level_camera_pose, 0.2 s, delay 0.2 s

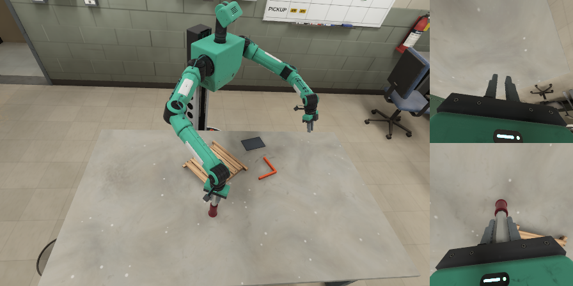R 75 975 544, -1 100 0, -94 -1 35, 27. L 701 959 1067, 27 92 -29, 74 -1 67, 18. Base. Camera 1127, 6 73 68, 100 -8 0
R519744386499600500406499535027 L675740517527592471574499567018 B500500500

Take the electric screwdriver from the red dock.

R519737386499600500406499535014
